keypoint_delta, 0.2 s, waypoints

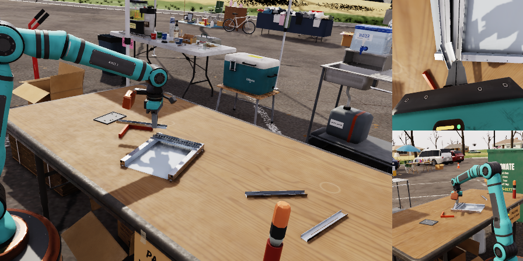R -140 566 1329, 1 100 1, -14 1 -99, 0. Base. Camera 659, 3 40 92, 100 -8 0

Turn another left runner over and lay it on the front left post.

R554498459504499496502499505 B500500500
